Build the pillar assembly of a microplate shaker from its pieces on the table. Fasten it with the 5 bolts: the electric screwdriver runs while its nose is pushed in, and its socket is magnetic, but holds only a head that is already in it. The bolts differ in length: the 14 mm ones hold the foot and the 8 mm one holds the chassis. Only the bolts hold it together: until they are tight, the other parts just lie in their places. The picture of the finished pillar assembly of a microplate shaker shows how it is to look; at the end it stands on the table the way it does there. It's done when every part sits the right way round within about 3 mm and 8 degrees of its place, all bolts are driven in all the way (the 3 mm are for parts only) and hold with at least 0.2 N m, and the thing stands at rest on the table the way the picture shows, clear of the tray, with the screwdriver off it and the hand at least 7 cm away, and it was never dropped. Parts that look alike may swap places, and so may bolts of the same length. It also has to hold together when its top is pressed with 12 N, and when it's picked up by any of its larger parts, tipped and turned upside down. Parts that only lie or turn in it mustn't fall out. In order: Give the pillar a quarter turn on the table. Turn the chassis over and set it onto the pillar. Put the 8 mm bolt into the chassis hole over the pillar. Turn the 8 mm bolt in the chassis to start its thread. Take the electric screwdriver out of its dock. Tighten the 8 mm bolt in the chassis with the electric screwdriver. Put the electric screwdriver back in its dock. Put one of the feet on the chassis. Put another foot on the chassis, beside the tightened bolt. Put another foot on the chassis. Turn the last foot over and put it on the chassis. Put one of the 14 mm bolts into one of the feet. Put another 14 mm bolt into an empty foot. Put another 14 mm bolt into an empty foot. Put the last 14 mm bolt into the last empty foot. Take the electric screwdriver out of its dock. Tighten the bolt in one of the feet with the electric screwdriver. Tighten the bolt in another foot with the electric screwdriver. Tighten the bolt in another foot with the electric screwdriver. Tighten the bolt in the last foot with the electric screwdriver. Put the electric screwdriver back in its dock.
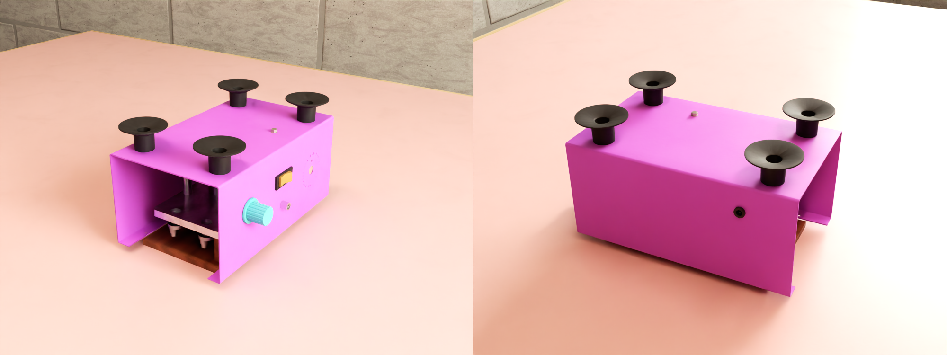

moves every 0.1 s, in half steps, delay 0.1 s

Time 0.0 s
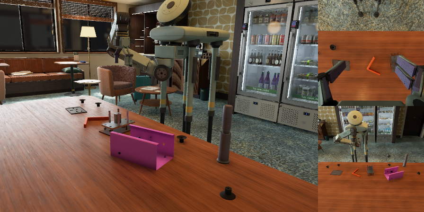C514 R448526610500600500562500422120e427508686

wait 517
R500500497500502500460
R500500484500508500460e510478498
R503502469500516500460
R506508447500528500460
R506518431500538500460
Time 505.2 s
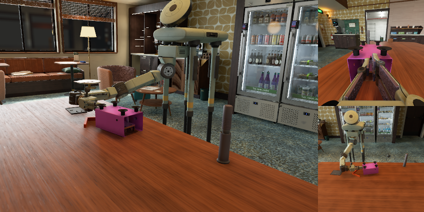C514 R429579564577504437437500423005e435577675

R502486501
R502470501502500504500
R503454503506500511500
R507440504516500519500
R510434503523500528500
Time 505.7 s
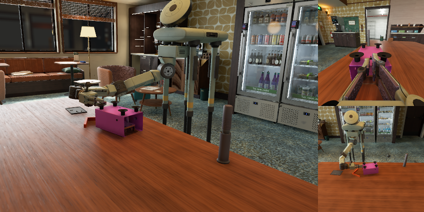C514 R429572564577511437437500423005e434574677

R513436503530500536500
R516444503533500541500
R517458504534500543500
R519466503536500544500
R520474501536500544500
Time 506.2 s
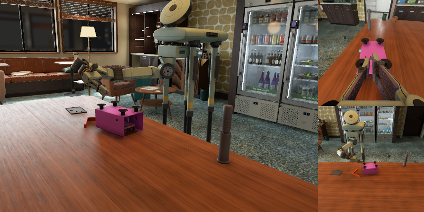C514 R433557565566552446436500423005e428551679

R519480503537500545500
R519484503536500544500
R519486503536500544500
R519492503537498545500
R517498502537500545500
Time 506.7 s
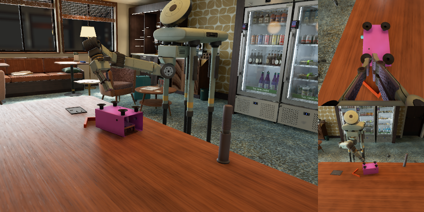C514 R438553566537587469436500423005e432526671

R519508503537500545500
R517518504533500541500
R516530503530500536500
R514536502523500528500
R510538501516500519500
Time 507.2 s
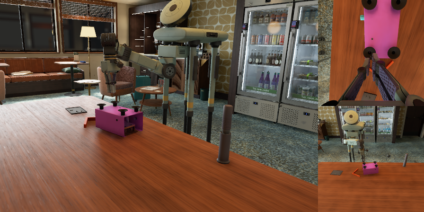C514 R442557567503600498436500423005e443513658

R506530500506500511500e509496489
R502516501
hold
R500500500500500500500
R500500500
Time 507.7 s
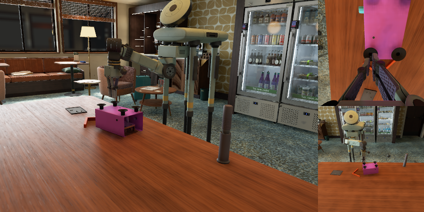C514 R443562567496600502436499423005e446512655

hold
hold
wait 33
R500502500
R503504500500500503500
R503508500
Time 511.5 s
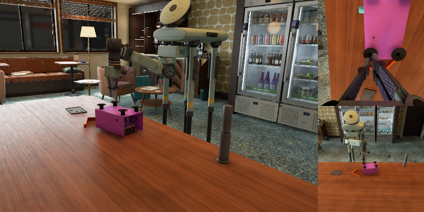C514 R443562567496600503436499423005e446512655

R503510500497500503500
R500514500
R500516500499500502500
R501516498
R501512498
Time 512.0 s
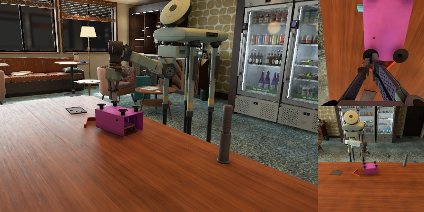C514 R443566567494600502436497423005e445513656

R500506500
R500504500
hold
hold
hold
hold
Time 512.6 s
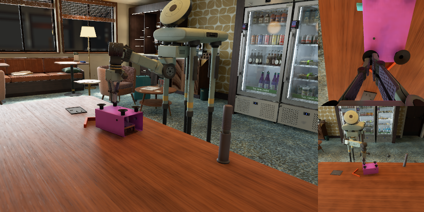C514 R443567567494600502436497423005e444514656

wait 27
R499500502501500498500
R499500502500500497500
hold
hold
hold
hold
hold
hold
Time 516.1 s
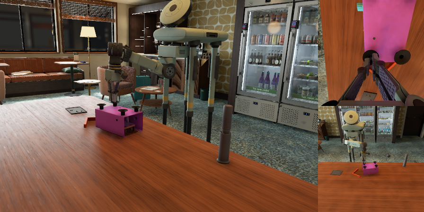C514 R443567567495600502436498423005e444514656

R500500500500500500514
R500500500500500500504
hold
R500496500
R500490500
R500484500
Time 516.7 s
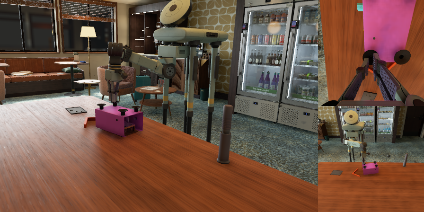C514 R443567567495600502436498423010e444514656

R500482500
R500482500
R500486500
R500488500
hold
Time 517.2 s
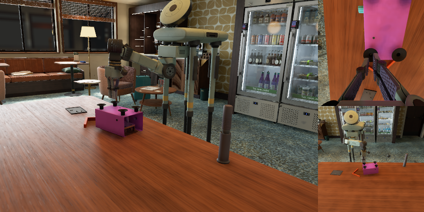C514 R443563567495600501436498423010e445512656

hold
R499500502
hold
hold
hold
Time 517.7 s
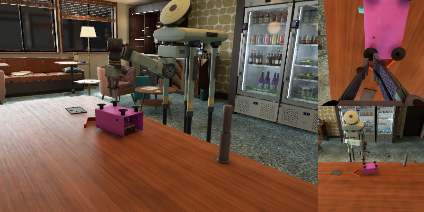C514 R443562567495600502436498423010e445512656

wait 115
R500500500500500500516
R493494505
R485488514
R469484526500498500500
R455486537
R437492549
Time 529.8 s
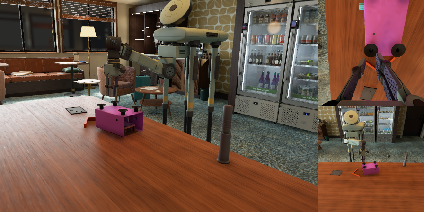C514 R440560570495600501437498423026e444511658

R429502558500498497500
R422512563
R421520564500498497500
R422524563
R421528564501498498500
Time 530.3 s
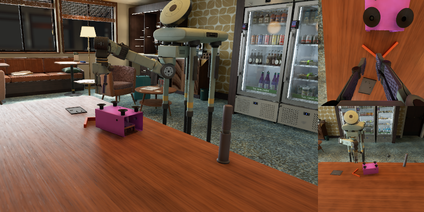C514 R422561585496600501438498422026e436511673

R422530563501496498500
R424532561
R424534561498498499500
R424536561498498499500
R427538561
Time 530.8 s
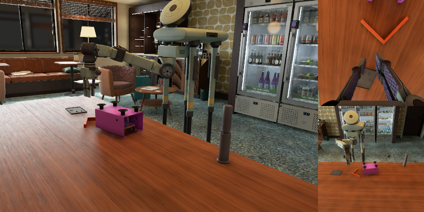C514 R402569601498600501440499420026e430516687

R425542562501498498500
R428546559
R430550556500498500500
R437550552500498500500
R447548544500498500500
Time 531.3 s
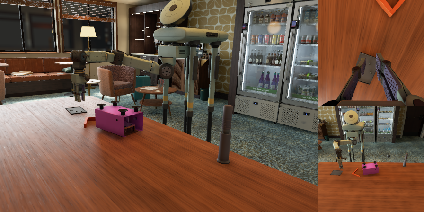C514 R383580617499600501441500419026e426524696

R461542533
R473534522
R485520511
R493510505
R499502502500500500500
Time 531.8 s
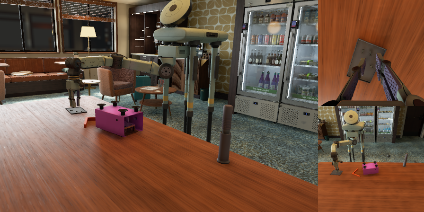C514 R374590624500600501442500419026e425529699

hold
R501498498
hold
hold
hold
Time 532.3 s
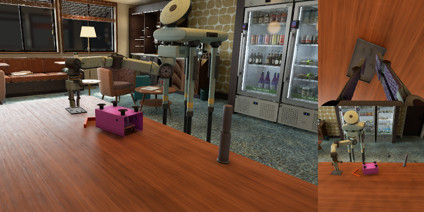C514 R374590624500600500442500419026e425529699

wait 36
R500502500500498500485
R500506500500492500500
R500510500500486500500
R500514500500484500500
R500518500500486500500
R500522500500490500500
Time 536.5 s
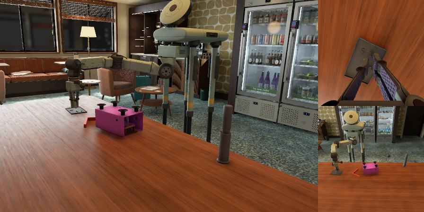C514 R374592624500600501449500414011e425530699

R500524500500494500500
R500522500500496500500
R500516500
R500512500
R500508500
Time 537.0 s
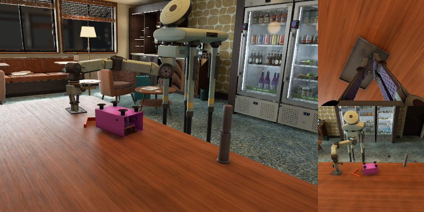C514 R374597624500600501454500411011e424533699

hold
R500502500
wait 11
R500502500500500500496
hold
hold
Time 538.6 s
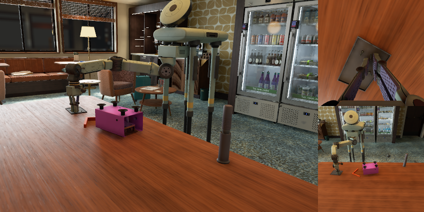C514 R374598624500600500454500411010e424534699

hold
hold
R500500500500500500497
hold
hold
hold
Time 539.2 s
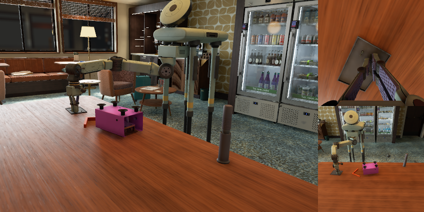C514 R374598624500600500454500411006e424534699

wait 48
R500494500
R500480500
R500458500
R502438501
R502428501
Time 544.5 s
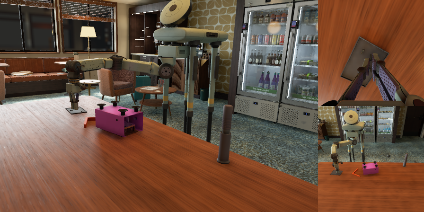C514 R374592624500600500454500411006e425532699

R500428500
R498434499
R500452500
R500472500
R500486500
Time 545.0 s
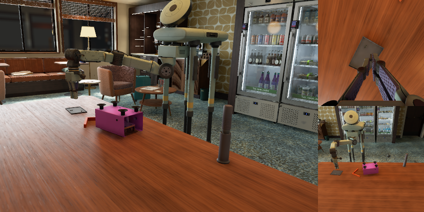C514 R374577625500600500454500411006e426524698

hold
hold
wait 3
B501502500
B502506500
B504513500
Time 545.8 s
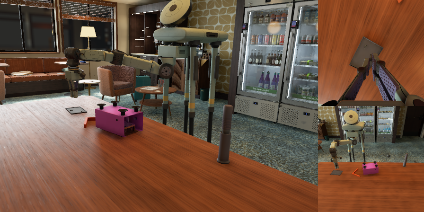C514 R374576624500600500454500411006e426523697

B507520500
B509526500
B511531500
B512536500
B514539500
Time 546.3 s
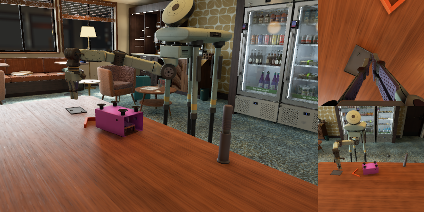C514 R378576612500600500454500411006e430523687

B515541500
B515542500
B514542500
R500500500 B514541500
B514539500
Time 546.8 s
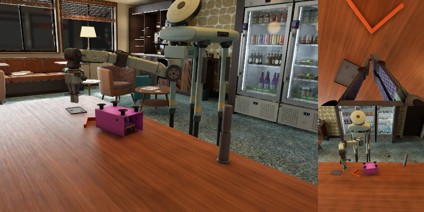C514 R386576590500600500454500411006e438523665

B513535499
B511531500
B508525500
B506518500
B504512500
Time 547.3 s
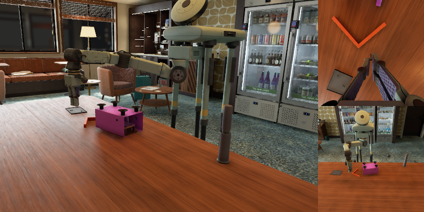C514 R391576574500600501454500411006e444523648

B502506500
hold
hold
hold
hold
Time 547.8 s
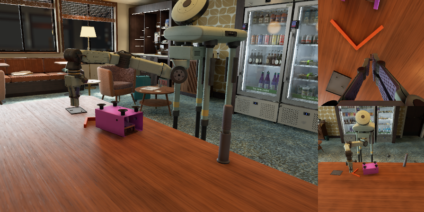C514 R392576572500600500454500411006e445523645

hold
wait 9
R504492498
R510480498
R522464495500502500500
R534458495500506500500
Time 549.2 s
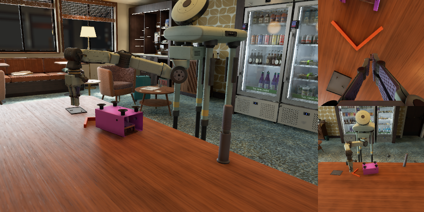C514 R393574571500600500454500411006e445522645

R552454489500508500500
R566454485500510500500
R578464483501512498500
R587480482501514498500
R589496482501512498500
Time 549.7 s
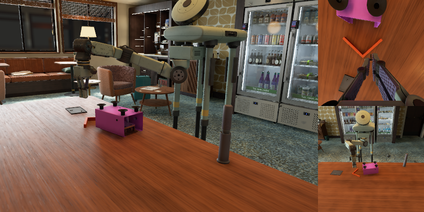C514 R407563568499600500447500415006e447514648

R588508483500512497500
R574520485498512499500
R564528487498510499500
R546530489501506498500
R529528494501504498500
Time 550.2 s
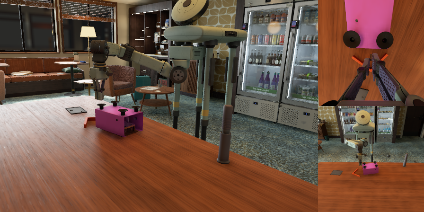C514 R428566564499600500438499421006e448512652

R515520495
R506508500
hold
hold
hold
